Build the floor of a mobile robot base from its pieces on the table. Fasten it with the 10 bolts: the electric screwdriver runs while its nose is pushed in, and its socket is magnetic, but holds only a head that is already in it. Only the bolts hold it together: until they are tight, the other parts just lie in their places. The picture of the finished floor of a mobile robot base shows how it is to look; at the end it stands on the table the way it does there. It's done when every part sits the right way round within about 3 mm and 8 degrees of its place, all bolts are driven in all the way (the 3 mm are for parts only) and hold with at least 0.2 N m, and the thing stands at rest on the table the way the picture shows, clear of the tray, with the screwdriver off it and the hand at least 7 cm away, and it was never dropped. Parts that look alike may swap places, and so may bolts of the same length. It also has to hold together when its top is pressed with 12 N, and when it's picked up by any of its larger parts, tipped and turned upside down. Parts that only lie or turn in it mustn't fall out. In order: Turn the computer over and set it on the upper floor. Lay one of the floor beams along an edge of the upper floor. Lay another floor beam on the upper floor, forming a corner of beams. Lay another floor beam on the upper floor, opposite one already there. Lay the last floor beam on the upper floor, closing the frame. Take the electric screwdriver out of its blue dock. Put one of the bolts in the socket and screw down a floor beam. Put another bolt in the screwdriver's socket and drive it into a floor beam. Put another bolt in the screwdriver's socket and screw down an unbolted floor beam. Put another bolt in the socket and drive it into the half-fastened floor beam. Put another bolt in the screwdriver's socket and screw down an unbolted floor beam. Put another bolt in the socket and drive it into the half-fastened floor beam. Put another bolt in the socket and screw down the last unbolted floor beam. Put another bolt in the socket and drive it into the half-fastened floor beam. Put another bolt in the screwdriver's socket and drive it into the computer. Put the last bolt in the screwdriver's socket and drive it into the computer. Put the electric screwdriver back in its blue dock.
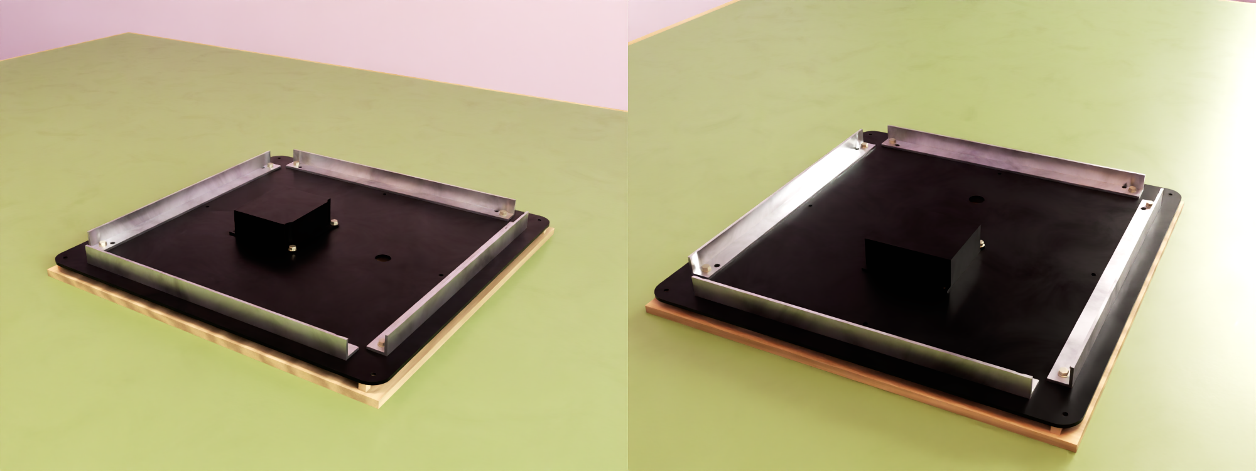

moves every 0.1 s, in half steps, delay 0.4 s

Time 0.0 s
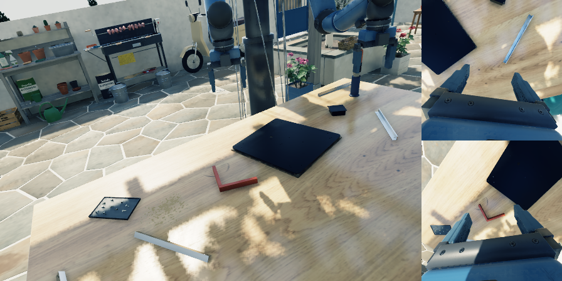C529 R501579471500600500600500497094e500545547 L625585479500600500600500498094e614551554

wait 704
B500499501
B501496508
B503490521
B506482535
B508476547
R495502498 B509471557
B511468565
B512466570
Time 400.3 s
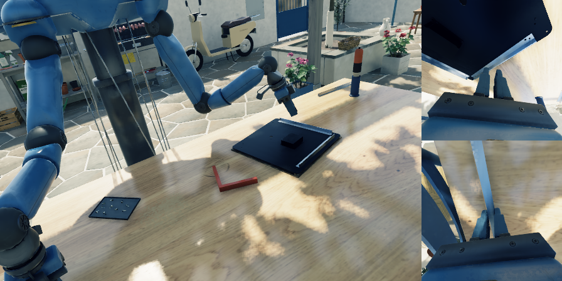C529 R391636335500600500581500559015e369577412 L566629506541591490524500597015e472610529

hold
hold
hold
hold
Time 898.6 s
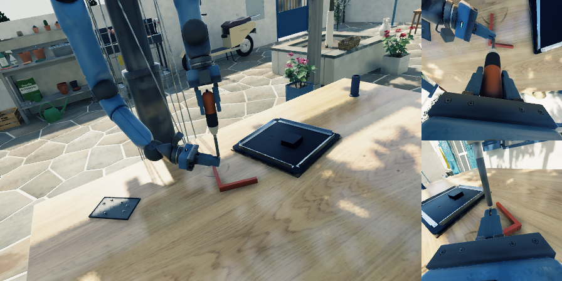C529 R485631439595523482481499402002e382571496 L485584436505595470599498512039e475566524

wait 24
L499500503
L499504503
R501500502 L501506502
L501506502
L498504501
R500496500500500500500 L498504501
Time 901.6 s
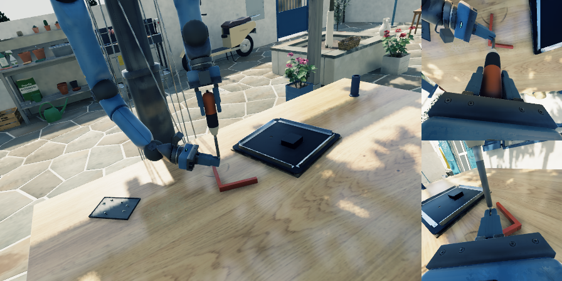C529 R485631439595523482481499402002e382571496 L485585436505595470599498512039e475566524

R500496500499500498500 L498506501
R501496502500500494500 L501506502
R503494501498500488500 L501506502
R504492501496500482500 L500506500
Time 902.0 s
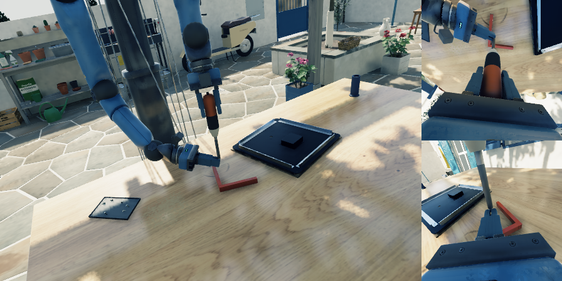C529 R485632439595524482481499402002e382571496 L485586437505595470599498512039e475566525

R503494501495500481500 L498506501
R503494501496498478500
R502492499496498478500
R502494499496500482500
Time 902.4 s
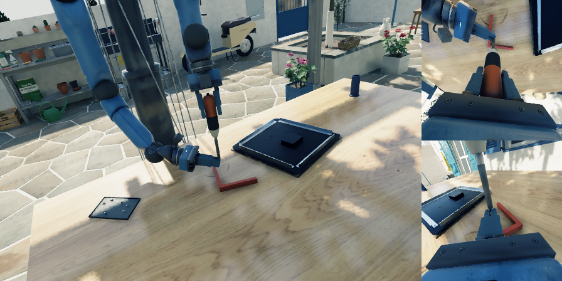C529 R485632440597517481481499402002e384570494 L485587437505595471599498512039e475566525

R502494499498500488500
L500504500
R498496501499500498500 L501504502
R499496503
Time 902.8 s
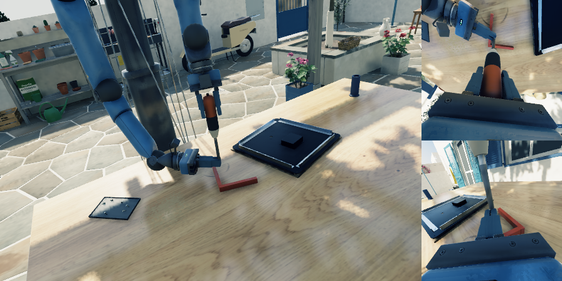C529 R486631440598503481481499402002e391569487 L485587436505595470599499512039e475567525

L499502504
L499498503
L499498503
hold
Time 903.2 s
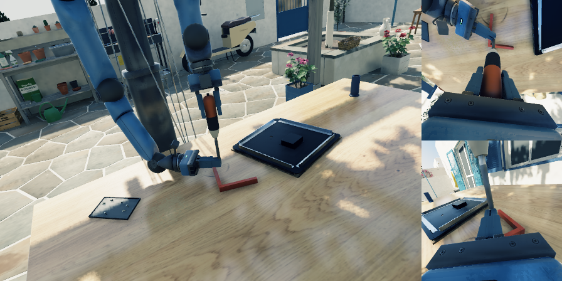C529 R486631440598501481481499402002e392568486 L485587437505595470599499512039e475566525

hold
hold
hold
hold
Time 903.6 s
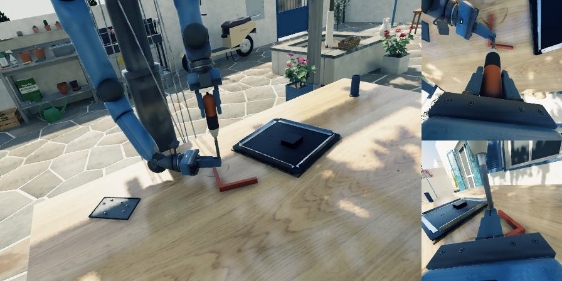C529 R486631440598501481481499402002e392568486 L485586437505595470599498512039e475566525

hold
hold
hold
hold
hold
R500496500
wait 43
L499500503
L499492503
L501484502
L502476499
L504472499
L504482501
L503492501
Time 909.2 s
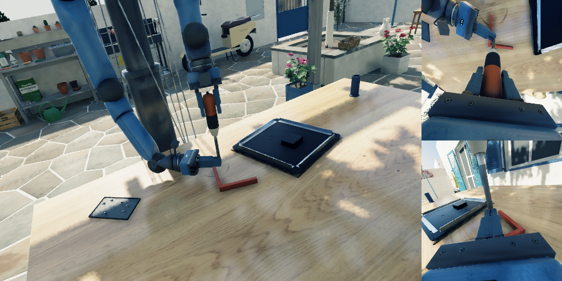C529 R486630439598500481481499402002e392568486 L485585437505595470599498512039e475566525

hold
hold
hold
hold
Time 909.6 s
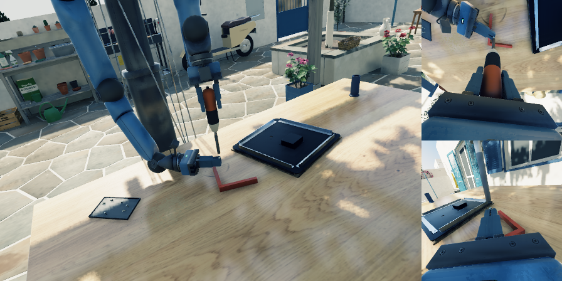C529 R486631440598500481481499402002e392568486 L486582437505595470599499512039e475566523

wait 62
L497500503
L495504504
L497508503
L497510503
L498508501
hold
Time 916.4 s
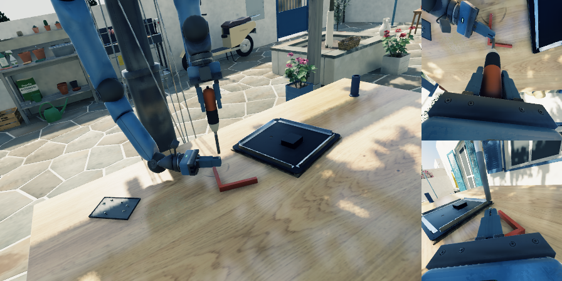C529 R486631440598500481481499402002e392568486 L486582437505595470599499512039e475566524

L500500500
hold
hold
L499496503
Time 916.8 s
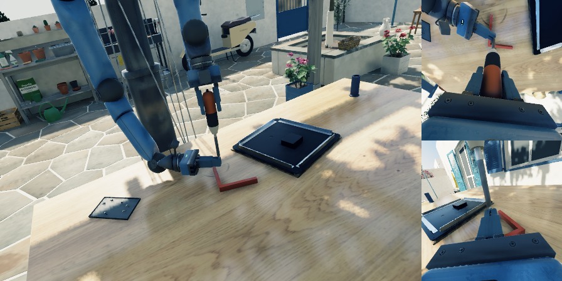C529 R486631440598500481481499402002e392568486 L485584437505595470599498512039e475566525

hold
hold
hold
hold
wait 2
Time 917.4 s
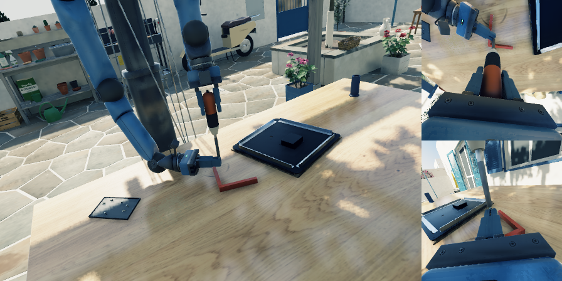C529 R486631440598500481481499402002e392568486 L485584437505595470599499512039e475566525

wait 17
L500500500
L502504499
R500500500501500502500 L500504500
L500502500
L500502500
L501502502
R500496500499500498500 L501504502
L501506502
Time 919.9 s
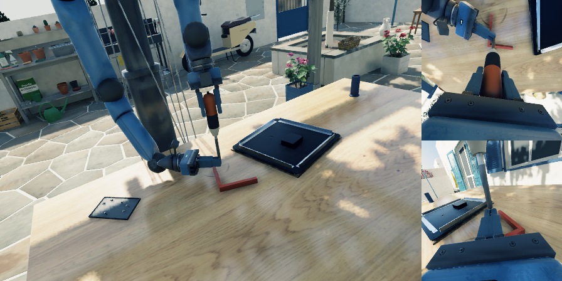C529 R486631440598501481481499402002e392569486 L485586437505595470599498512039e475566525

R500494500499500496500 L501506502
hold
R500494500
hold
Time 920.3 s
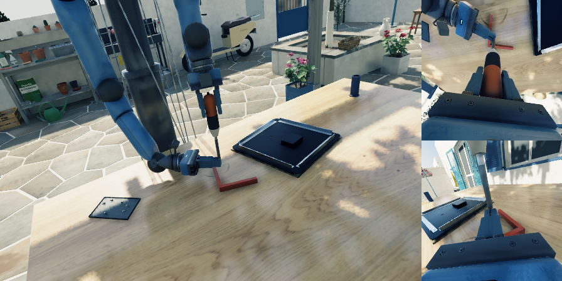C529 R486631440598501481481500402002e392568486 L485586437505595470599499512039e475567525

L500502500
hold
hold
L501502502
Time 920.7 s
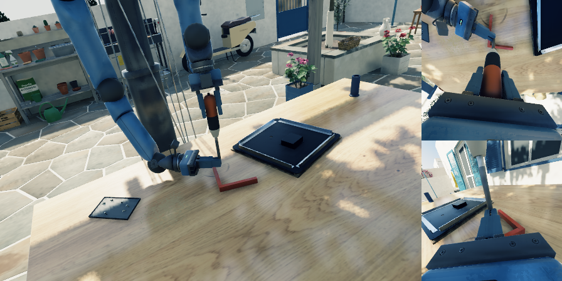C529 R486631440598500481481499402002e393568486 L486587437505595470599499512039e475567526

L501498502
L500494500
hold
hold
hold
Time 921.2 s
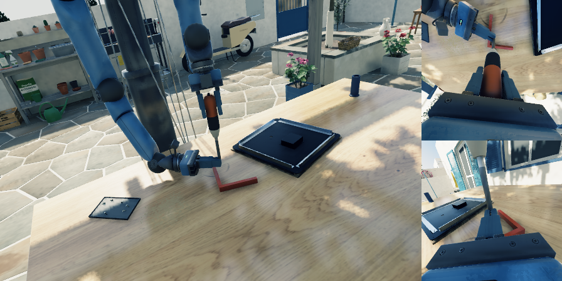C529 R486631439598500481481499402002e393568486 L486587437505595470599499512039e475567525

hold
hold
hold
hold
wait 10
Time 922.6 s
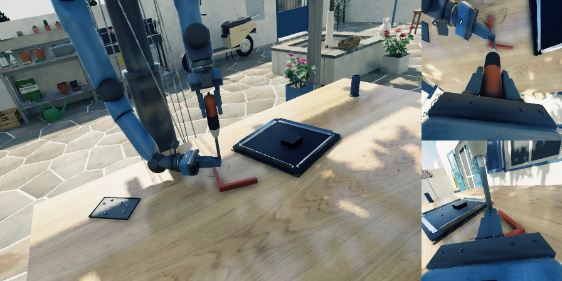C529 R486631439598500481481499402002e393568486 L486586437505595470599499512039e475566525

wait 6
L499496503
hold
hold
L500498500
hold
hold
hold
hold
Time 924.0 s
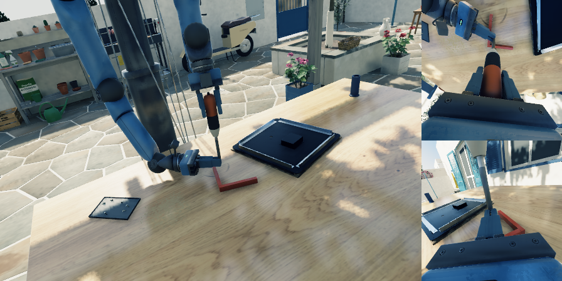C529 R486631440598500481481499402002e393568486 L486586437505595470599499512039e475567525

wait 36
R500498500500500500515
R500500500500500500507
hold
hold
hold
R492498503500500500497 L501490502
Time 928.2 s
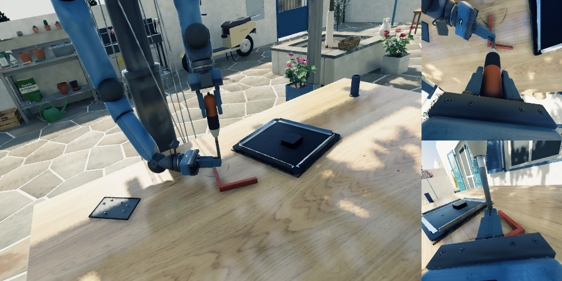C529 R486631439598500481481499402002e393568486 L486586437505595470599499512039e475567525

R482498504 L501478504
R470496506488496502500 L518478508500494500500
R458492507468490505500 L547486519500488500500
R457486505450484509500 L575496526500484500500
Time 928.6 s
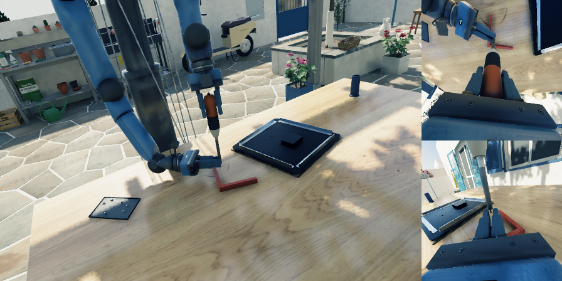C529 R485631439598500481481499402008e392568486 L486586437505595470599498512039e475566525

R465480502435480513504 L592502531500480500500
R470480498428478513500 L597504533500478500500
R466486495426476514497 L598502535500476500500
R463490492426476514500 L595502534499476498500
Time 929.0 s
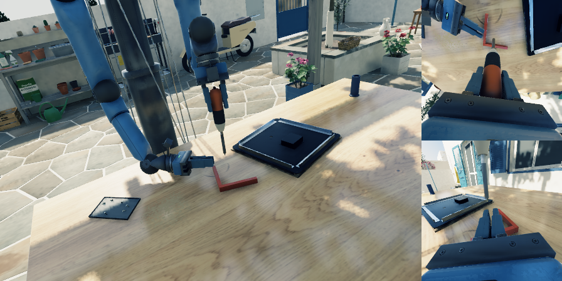C529 R477629441599501488489477403012e386570490 L496583440507595471598499519039e478567526

R461494491429474515500 L593504534501478497500
R459500492430474517500 L593504534502478499500
R456504490430474517500 L596506531500478500500
R453508487430472519500 L596506531500476500500
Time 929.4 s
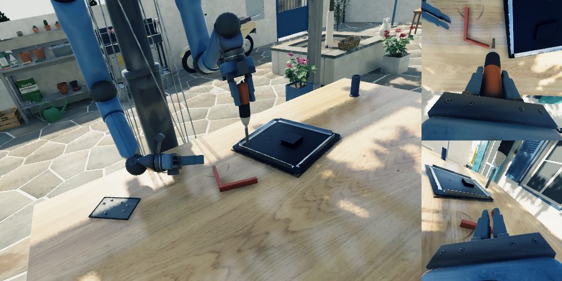C529 R469626439600509504509428431008e382570492 L517584448512595472593499536039e482567529

R452512484431470521500 L595504534499476498500
R446514479432468523500 L598504535499478498500
R441516477433468526500 L597502533500478500500
R437518474436466528500 L595502534500478500500
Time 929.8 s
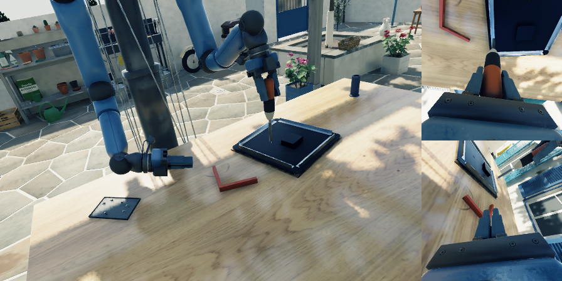C529 R459627437595528514530406482008e380571494 L539586455516595475585499552039e489566529

R433520473438464529500 L595506534501478497500
R428522471440464534500 L594508532501476497500
R421526469441462538500 L594508530500476500500
R413526465447460541500 L593506532500478500500
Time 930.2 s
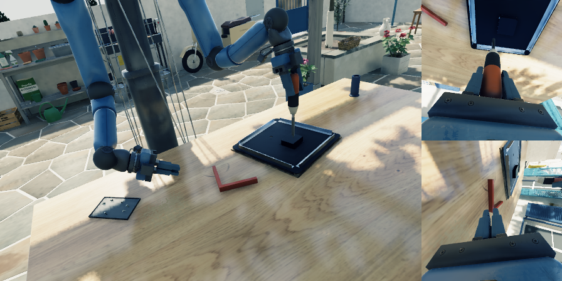C529 R446631432583553516544419539008e379571494 L561588463520595478575499566039e497564528

R408524463450460544500 L592504537500478500500
R409520465456462543500 L580508533499480498500
R413518470464466543500 L565514526499484498500
R432514478474474533500 L540520515500490500500
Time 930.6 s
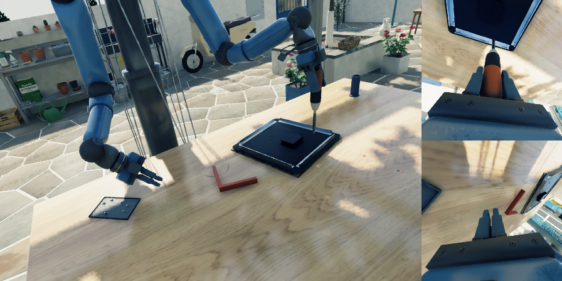C529 R428637424561579508543458580008e378571496 L582591470524595482563499578039e507559526

R457508486482484521500 L515520507
R476504494490492512500 L501514502
R490500497
L497496499
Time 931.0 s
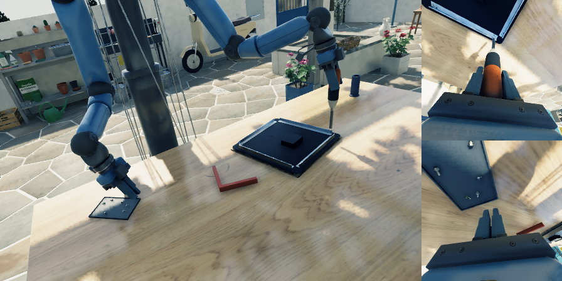C529 R410640418535594496527494596008e378571498 L597595476526595485553499585039e515556526

hold
hold
hold
hold
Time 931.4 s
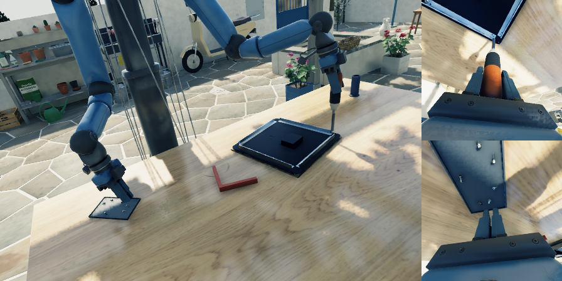C529 R406641417530595493523500597008e378571499 L597597476526595485552499585039e515556526

hold
hold
hold
hold
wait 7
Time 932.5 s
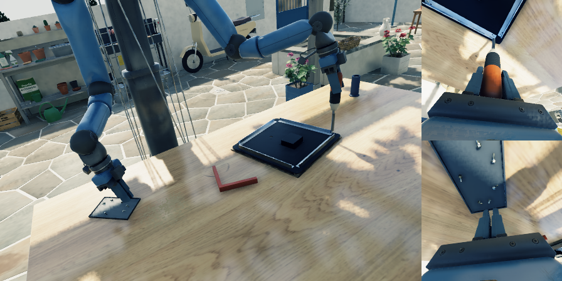C529 R407641417530595493524500597008e378571499 L597597476526595485552499585039e515556526

hold
hold
hold
hold
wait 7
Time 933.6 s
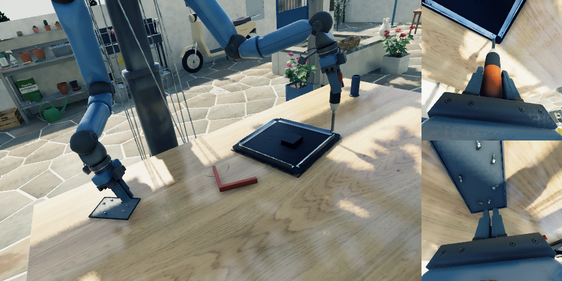C529 R407641417530595493524500597008e378571499 L597597476526595485552499585039e515556526

hold
hold
hold
hold
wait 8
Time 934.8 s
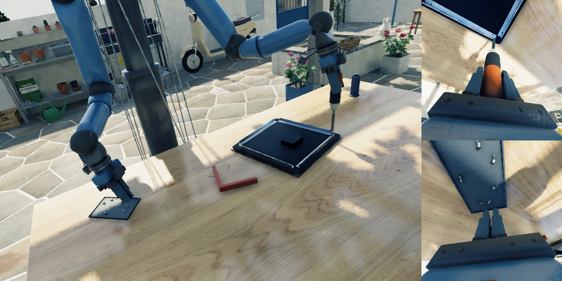C529 R407641417530595493524500597008e378571499 L597597476526595485552499585039e515556526

hold
hold
hold
hold
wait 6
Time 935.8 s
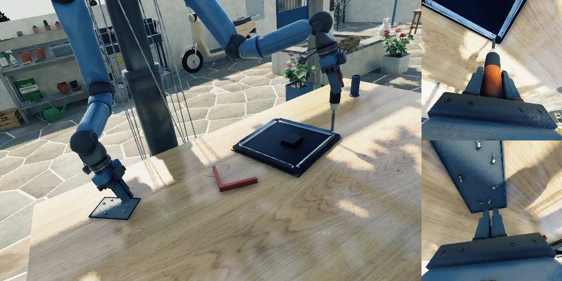C529 R407641417530595493524500597008e378571499 L597597476526595485552499585039e515556526

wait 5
R500508500 L498500501
R499518498 L494502502
R497522499 L492508503
R496524499 L494512502
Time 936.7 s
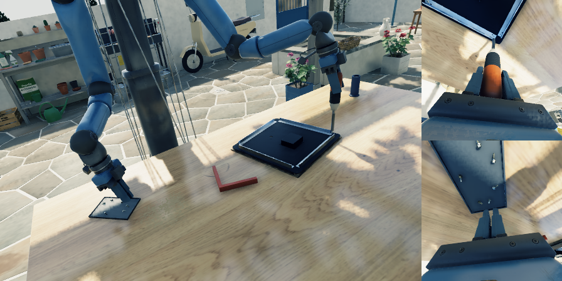C529 R407641417530595493524500597008e378571499 L597597476526595485552499585039e515556526

R498522501 L498512501
R498516501 L500508500
R498510501
hold
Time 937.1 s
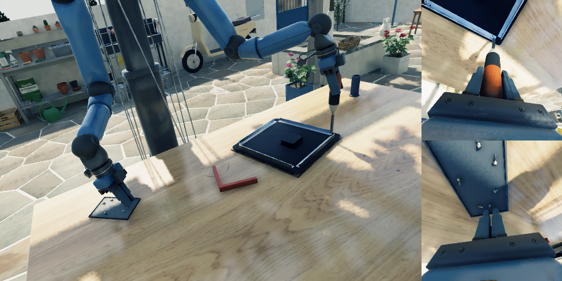C529 R407645416530595493523500597008e378571498 L596599476526595485552499585039e514556527

hold
R500504500500500500497
hold
L500498500
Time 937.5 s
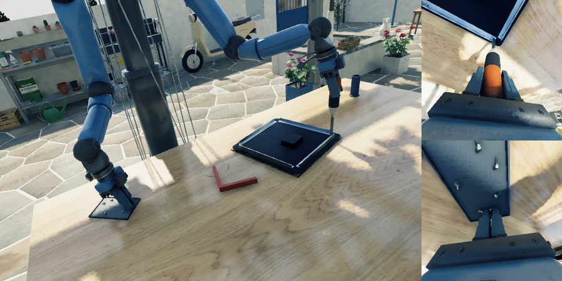C529 R406648416530595493523500597008e378571497 L596601476526595485552499585039e514556527

L500498500
hold
hold
R499504503502500499497
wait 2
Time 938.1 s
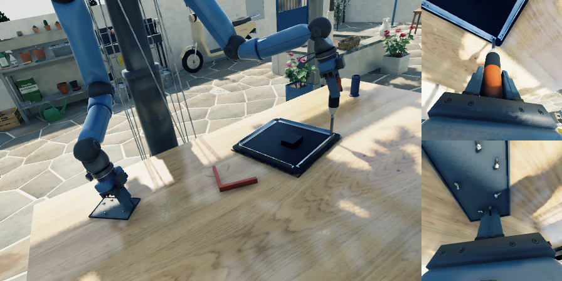C529 R406648416530595493523500597003e378571497 L596601477526595485553499585039e514556527

R501504502500500500507
hold
hold
hold
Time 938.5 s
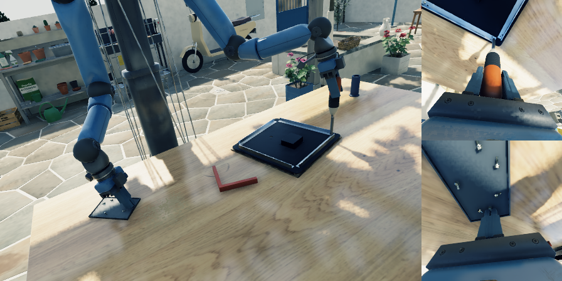C529 R406648416530595493523500597002e378571497 L596601476526595485552499585039e514556527

hold
hold
hold
hold
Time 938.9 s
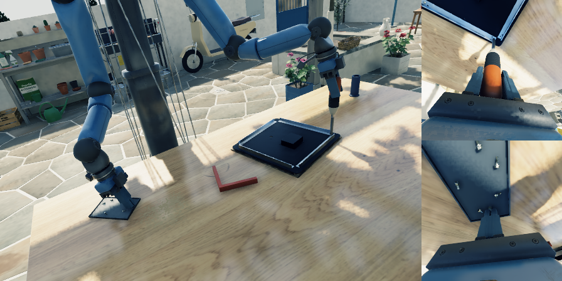C529 R406648416529595493523500597002e378571497 L596601476526595485552499585039e514556527

hold
hold
hold
hold
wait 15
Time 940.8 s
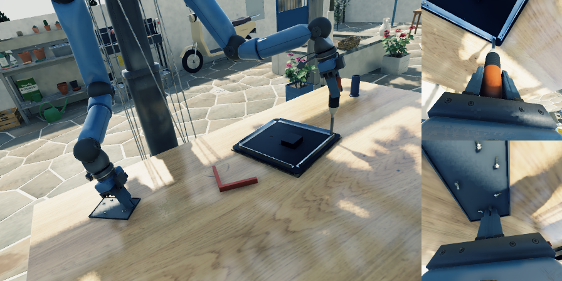C529 R406648416529595493523500597002e378571497 L596601476526595485552499585039e514556527

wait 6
R499496503
R499484503 L499498498
R512472504502514495500 L499498498
R531468510508532487500
R552474515514548480500 L499498503
R566484519518560474500
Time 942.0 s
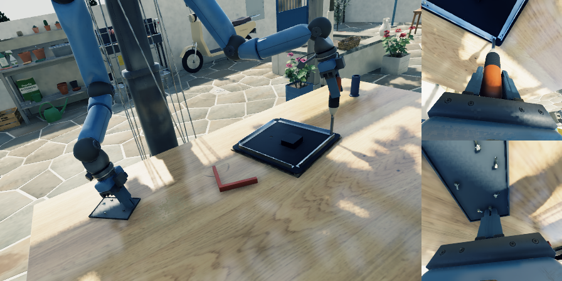C529 R406646416530595493523500597002e378571497 L596601476526595485552499585039e514556527

R573490520523564470500 L498500501
R573490518527566469500
R571490521531566468500 L500498500
R570490524535562466500 L503498501
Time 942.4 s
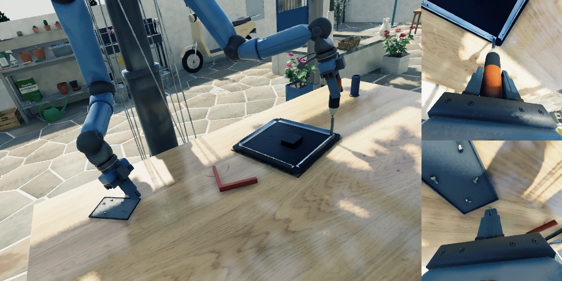C529 R415641419537592491549489586002e378571500 L596602476526595485552499585039e514556527

R568490522537560467500
R565490521540560469500 L499498503
R563490522542558470500 L497498503
R563490520544556469500 L494498502
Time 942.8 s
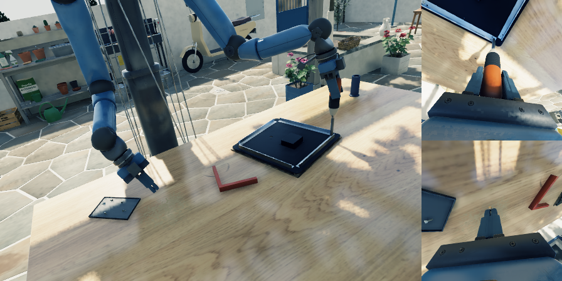C529 R433639424554583487579455541002e376571505 L597602476526595485553499585039e514556527

R562488518549554470500
R560490519550552469500 L495496498
R562490518551550471500 L499496496
R562490518554548472500 L501496497
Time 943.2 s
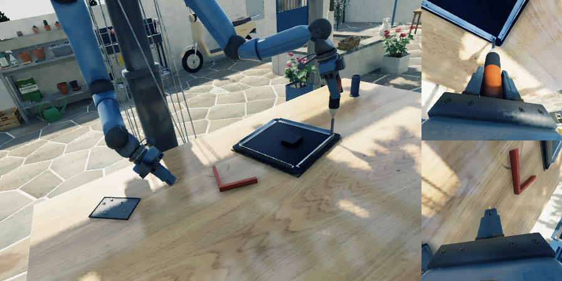C529 R448637429566574485573433487002e375571506 L596602476526595485552499585039e513557527

R562490518554548474500
R560490519556546473500 L501500502
R558488519558544473500 L499500503
R556488520559544474500 L497500503
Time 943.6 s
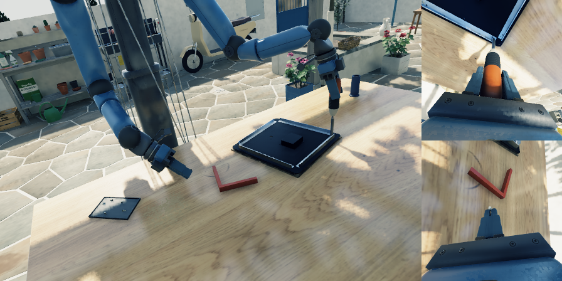C529 R462635433575565485543436436002e375571504 L596602476527595485552498585039e514556527

R552490520556540478500
R547494517550534480500 L498498501
R536494510537524485500
R520496508524516491500
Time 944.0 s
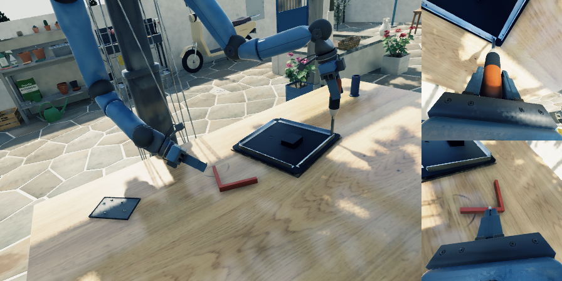C529 R475633437581556484504468405002e377571501 L596603476526595485552499585039e514557527

R510498505513508495500
hold
hold
hold
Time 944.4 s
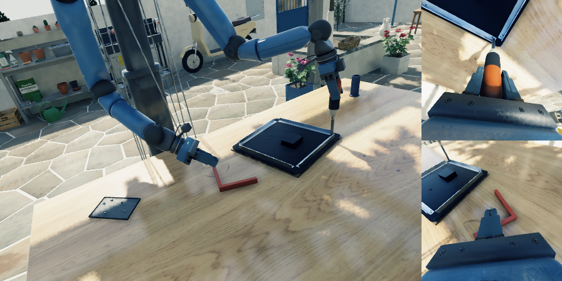C529 R483632440584552484482498402002e379571499 L597603476526595485552499585039e514557527

hold
hold
hold
R498498501
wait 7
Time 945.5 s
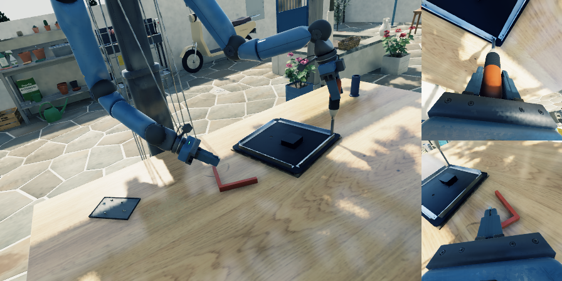C529 R484632440584551484482499402002e379571499 L596603476526595485552499585039e513557527

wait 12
L498498501
L496502501
L496504501
L498508501
L498508501
L498506501
L498508501
hold
L498508501
